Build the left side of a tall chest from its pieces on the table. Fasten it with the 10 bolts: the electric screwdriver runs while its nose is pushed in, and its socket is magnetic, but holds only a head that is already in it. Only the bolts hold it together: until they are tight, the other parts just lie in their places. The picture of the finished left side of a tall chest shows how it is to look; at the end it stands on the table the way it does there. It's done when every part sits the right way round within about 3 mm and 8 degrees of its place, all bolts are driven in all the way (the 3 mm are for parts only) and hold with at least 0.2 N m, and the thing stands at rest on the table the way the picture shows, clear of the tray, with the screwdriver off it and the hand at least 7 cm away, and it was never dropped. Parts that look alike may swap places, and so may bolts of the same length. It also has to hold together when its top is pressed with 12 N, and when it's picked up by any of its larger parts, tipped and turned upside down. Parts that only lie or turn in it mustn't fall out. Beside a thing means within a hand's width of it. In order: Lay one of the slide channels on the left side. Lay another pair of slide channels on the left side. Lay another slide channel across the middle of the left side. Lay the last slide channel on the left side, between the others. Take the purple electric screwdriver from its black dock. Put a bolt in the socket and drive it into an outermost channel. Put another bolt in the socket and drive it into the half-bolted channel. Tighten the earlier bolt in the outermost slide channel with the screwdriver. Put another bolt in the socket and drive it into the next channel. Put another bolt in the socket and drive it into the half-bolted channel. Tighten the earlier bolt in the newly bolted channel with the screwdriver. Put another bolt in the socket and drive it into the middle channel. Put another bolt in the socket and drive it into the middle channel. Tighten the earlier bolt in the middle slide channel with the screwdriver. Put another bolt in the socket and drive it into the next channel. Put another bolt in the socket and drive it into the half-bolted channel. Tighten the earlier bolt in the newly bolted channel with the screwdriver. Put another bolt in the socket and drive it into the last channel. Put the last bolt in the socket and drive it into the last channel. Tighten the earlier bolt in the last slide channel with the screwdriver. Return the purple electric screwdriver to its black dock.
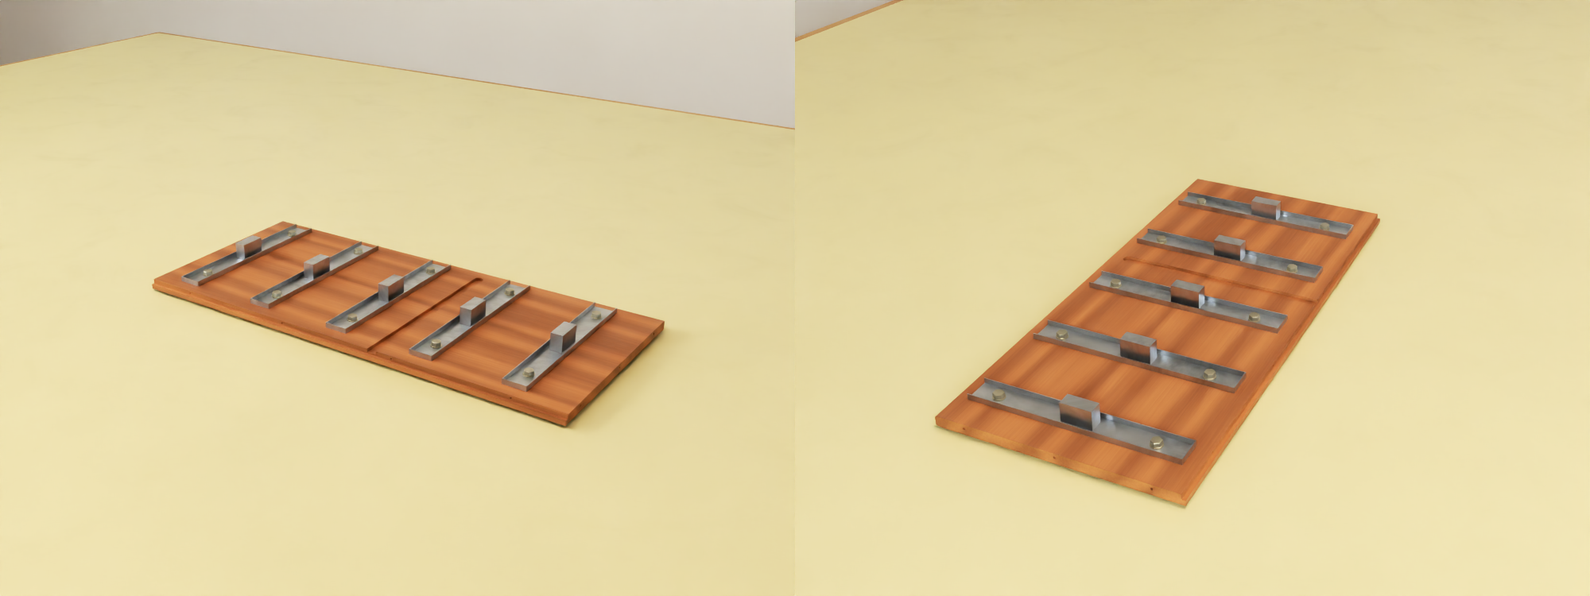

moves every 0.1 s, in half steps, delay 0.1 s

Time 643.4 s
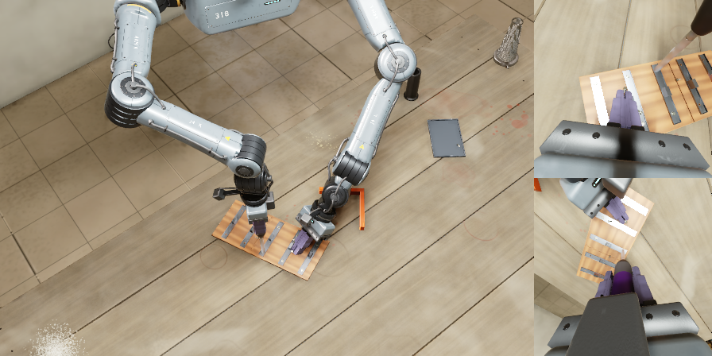C555 R470854463501600501514501401034e407749481 L493888462449576460439501579002e559791543

Re502498501
Le496500499
R500506500500502500500e502500499
hold
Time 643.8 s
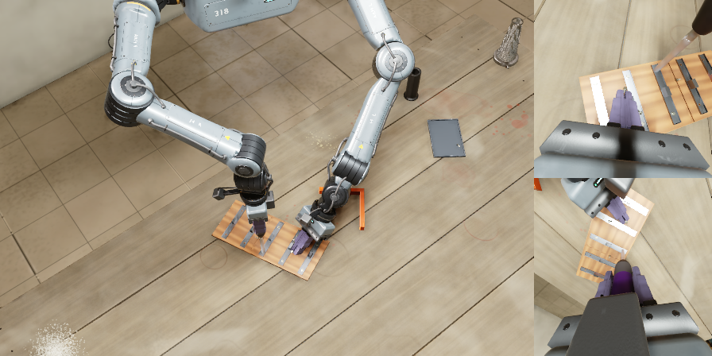C555 R470854463501600501515501401034e407749481 L492888461449576459439501579002e559792543

hold
hold
hold
hold
